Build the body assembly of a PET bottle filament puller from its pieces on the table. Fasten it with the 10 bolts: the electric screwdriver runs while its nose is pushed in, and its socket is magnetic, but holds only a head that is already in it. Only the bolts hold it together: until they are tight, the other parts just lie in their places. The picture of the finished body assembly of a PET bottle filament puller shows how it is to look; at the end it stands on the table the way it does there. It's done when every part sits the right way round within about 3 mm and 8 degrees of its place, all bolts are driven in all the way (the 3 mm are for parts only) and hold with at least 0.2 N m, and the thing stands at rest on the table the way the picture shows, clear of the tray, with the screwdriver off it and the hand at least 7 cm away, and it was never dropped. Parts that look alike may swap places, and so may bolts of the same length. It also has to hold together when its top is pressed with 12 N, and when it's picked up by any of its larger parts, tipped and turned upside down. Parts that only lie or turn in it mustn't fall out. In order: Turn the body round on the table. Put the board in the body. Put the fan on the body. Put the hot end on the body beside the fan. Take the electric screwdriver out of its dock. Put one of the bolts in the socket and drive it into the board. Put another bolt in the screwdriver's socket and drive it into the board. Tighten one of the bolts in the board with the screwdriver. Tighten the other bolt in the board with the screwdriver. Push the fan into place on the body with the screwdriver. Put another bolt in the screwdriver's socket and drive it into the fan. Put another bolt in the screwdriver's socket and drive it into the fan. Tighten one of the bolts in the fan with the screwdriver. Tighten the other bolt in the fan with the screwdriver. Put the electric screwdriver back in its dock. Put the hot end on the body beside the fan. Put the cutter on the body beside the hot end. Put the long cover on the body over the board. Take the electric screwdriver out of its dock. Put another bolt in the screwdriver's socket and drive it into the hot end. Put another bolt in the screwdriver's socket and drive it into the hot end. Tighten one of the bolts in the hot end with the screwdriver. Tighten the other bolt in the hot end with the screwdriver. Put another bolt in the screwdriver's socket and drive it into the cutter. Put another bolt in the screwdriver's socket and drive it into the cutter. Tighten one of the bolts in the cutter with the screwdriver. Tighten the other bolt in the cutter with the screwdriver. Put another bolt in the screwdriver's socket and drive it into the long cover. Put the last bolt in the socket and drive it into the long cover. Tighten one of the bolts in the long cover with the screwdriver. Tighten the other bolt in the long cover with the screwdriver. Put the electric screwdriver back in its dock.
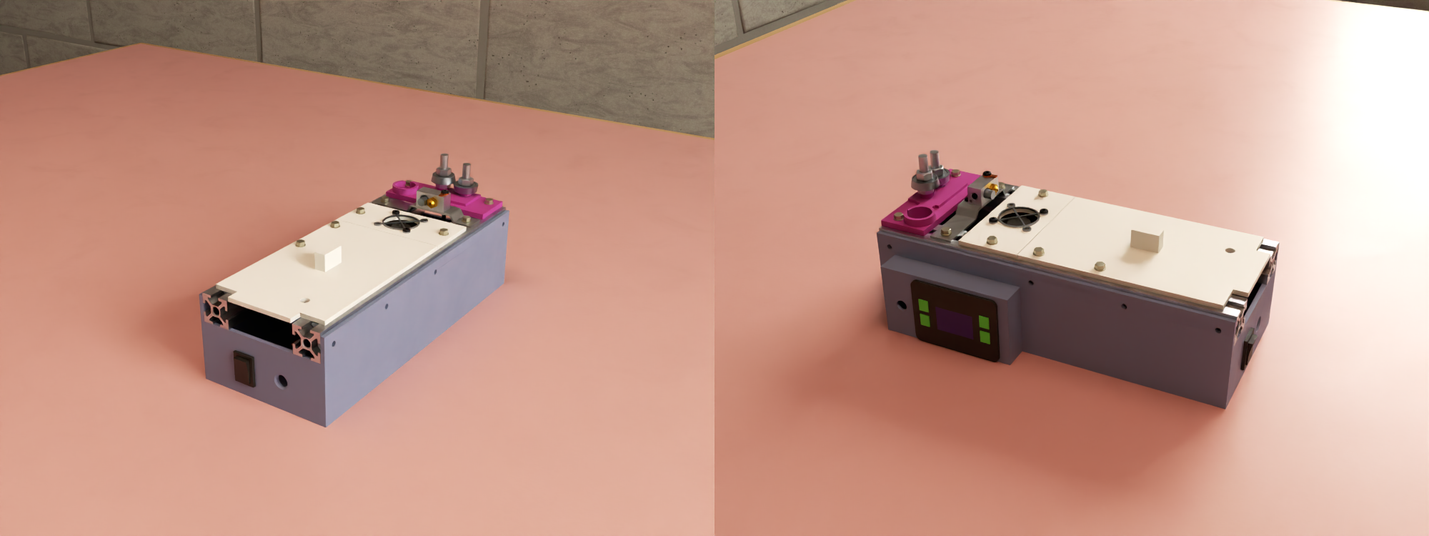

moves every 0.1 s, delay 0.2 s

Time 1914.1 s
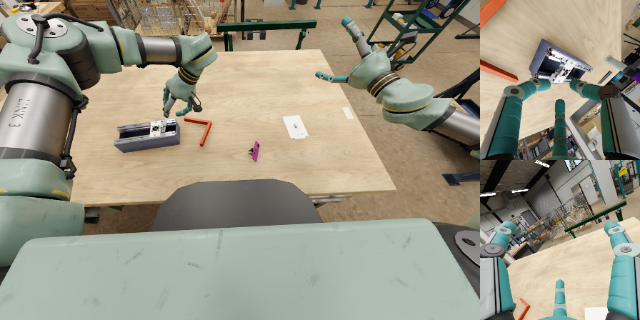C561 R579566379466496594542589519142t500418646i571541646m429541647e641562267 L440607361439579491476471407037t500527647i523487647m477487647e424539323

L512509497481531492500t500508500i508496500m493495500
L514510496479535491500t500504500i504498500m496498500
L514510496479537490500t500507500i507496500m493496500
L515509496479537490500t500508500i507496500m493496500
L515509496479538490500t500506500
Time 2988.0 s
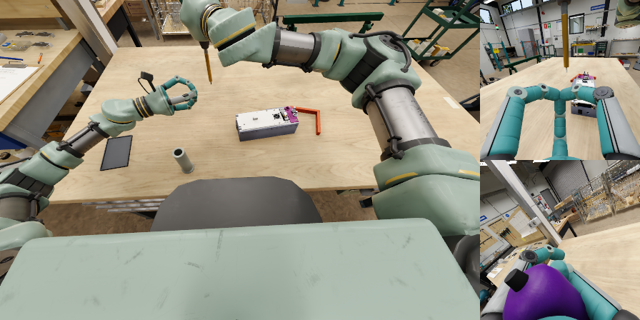C561 R468542383446502584539589523009t500500636i486492556m518488584e569552332 L464590365590500544540457419001t500508633i507496632m492496632e374590279

R548534505 L546521502504510526500
R547534505 L549523502504512527500
R546534505 L549524502504514528500
R543531504 L547524502504515526500e543461550
R539528503 L542521501503515523500
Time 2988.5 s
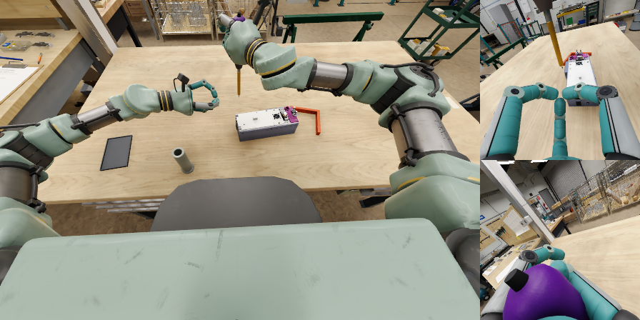C561 R489557386446502584539589523009t500500636i486492556m518488584e590562325 L482600366590529534541476412008t500512633i510494632m489494632e380575296

R530524502 L535517501502513518500
R517521501 L526511500501510513500
R506515500 L517507500501506508500
R501507499
hold
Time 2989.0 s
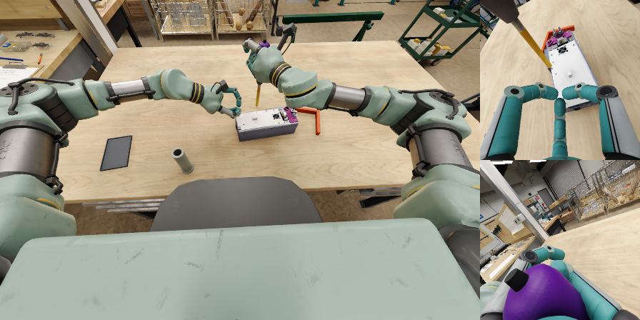C561 R503567386444502583539589523009t500500636i486492556m518488584e602567315 L498607364581556518527492404008t500512633i510494632m489494633e396558310

hold
L500498498
hold
hold
hold
hold
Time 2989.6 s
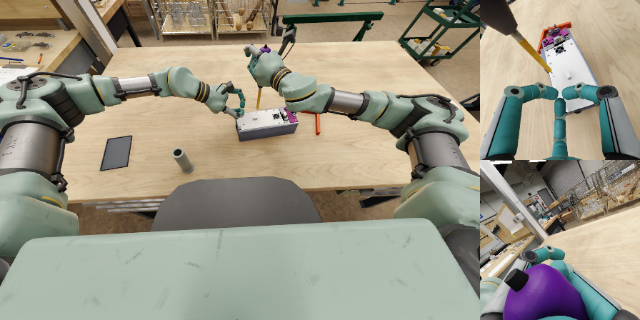C561 R503569386444502583539589523009t500500636i486492556m518488584e603569314 L500608365579559516525493403008t500512633i510494632m489494633e399557312

hold
hold
hold
hold
hold
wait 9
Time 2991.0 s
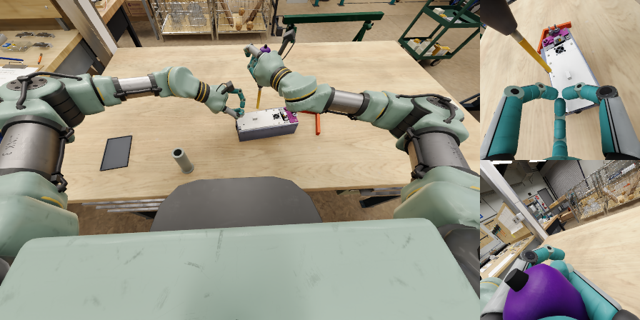C561 R503569386444502583539589523009t500500636i486492556m518488584e603569314 L500608364579558516525493403008t500512633i510494632m489494633e399557312

hold
hold
hold
hold
hold
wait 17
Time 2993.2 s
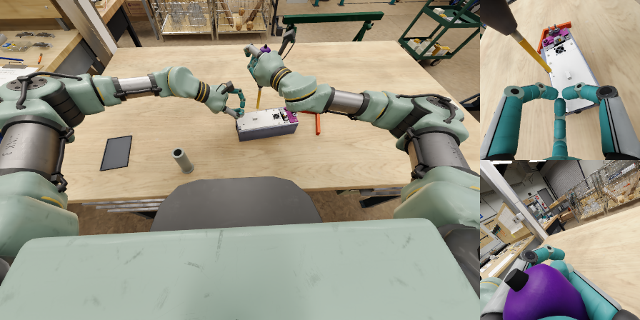C561 R503569386444502583539589523009t500500636i486492556m518488584e603569314 L500608364579558516525493403008t500512633i510494632m489494633e399557312

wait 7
Rt500501499
hold
hold
hold
hold
hold
hold
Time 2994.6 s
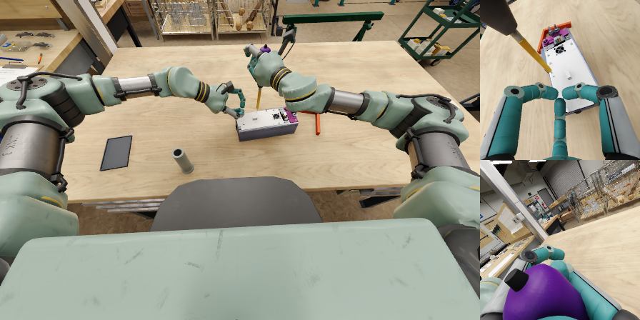C561 R503569386444502583539589523009t500499636i486492556m518488584e603569314 L500608364579558516525493403008t500512633i510494632m489494633e399557312

hold
Rt500502499
hold
hold
hold
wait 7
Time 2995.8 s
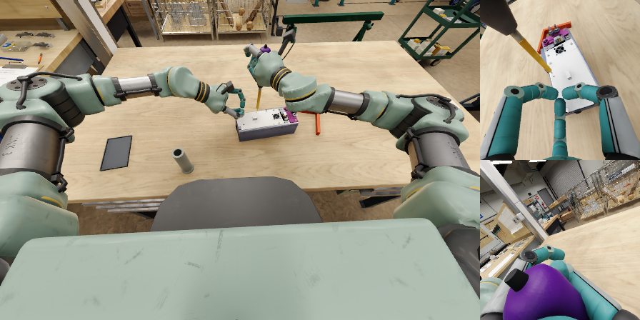C561 R503569386444502583539589523009t500499636i486492556m518488584e603569314 L500608364579558516525493403008t500512633i510494632m489494633e399557312

hold
hold
hold
hold
Rt500502500
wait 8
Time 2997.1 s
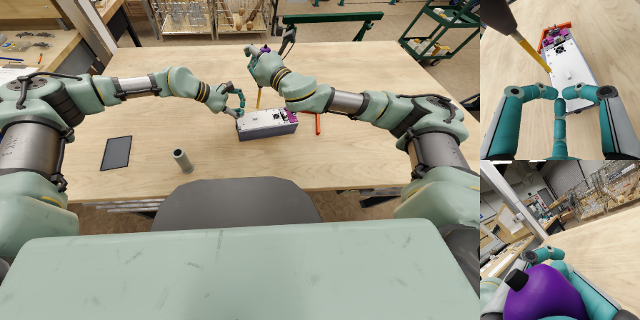C561 R503569386444502583539589523009t500499637i486492556m518488584e603569314 L500608364579558516525493403008t500512633i510494632m489494633e399557312

hold
hold
hold
hold
hold
Rt500502498
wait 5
Rt500502500
hold
hold
hold
Rt500501499
